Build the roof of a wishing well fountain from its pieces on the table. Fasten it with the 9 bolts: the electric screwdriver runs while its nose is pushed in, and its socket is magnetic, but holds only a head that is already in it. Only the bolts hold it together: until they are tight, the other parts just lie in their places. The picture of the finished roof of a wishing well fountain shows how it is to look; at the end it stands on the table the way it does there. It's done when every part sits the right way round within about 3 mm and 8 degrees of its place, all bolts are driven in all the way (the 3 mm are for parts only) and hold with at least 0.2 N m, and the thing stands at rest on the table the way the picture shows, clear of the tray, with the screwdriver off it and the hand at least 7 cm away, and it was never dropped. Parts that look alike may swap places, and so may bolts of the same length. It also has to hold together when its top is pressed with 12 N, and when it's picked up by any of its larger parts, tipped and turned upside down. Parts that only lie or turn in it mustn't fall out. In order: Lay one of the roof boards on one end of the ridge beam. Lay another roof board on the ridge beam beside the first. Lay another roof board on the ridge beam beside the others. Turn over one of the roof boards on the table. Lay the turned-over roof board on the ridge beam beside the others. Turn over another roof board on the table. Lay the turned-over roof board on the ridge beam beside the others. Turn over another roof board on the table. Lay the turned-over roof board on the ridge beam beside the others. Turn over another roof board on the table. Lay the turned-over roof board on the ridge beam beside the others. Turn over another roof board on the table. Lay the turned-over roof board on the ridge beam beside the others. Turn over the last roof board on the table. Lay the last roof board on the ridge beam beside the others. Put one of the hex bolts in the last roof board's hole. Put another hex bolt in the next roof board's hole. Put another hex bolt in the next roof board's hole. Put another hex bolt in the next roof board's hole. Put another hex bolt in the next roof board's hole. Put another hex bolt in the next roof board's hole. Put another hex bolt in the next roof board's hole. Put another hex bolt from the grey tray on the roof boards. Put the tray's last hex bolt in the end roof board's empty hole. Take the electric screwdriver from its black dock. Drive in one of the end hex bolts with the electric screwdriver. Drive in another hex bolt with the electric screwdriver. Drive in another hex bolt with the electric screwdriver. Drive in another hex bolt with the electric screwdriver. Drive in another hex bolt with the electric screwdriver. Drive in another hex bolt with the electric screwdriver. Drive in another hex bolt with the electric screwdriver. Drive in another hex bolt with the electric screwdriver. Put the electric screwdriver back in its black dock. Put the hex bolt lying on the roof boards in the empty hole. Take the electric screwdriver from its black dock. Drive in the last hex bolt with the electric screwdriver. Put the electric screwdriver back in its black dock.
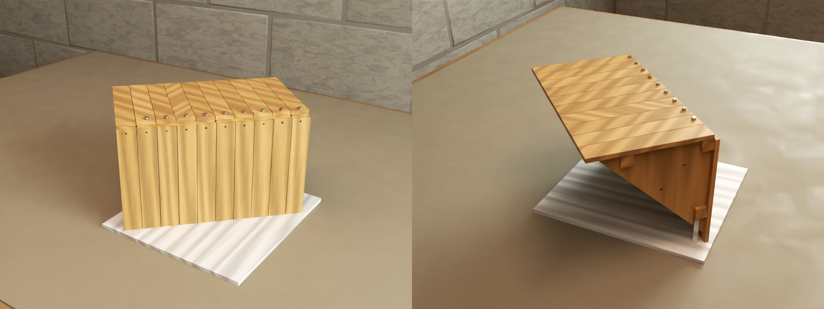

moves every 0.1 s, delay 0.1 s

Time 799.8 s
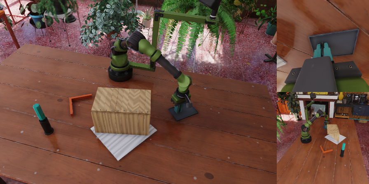C544 R565717436500600501589500546011e503622464

R499507500500500500489
hold
hold
hold
hold
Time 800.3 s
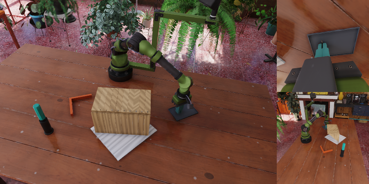C544 R565718436500600501589500546000e503622464

hold
hold
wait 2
R499506501500500500514
R498508501500500500511
R498510501
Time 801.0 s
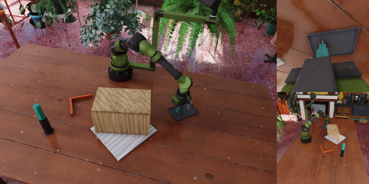C544 R565718436500600500589499546006e504622464

R496506503
R494500506
R493497511
R492495516
R493495516
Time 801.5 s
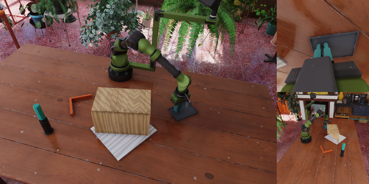C544 R562716440500600501589500546011e501619466

R494496513
R496498508
hold
R500500501
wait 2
R500497500501500501500
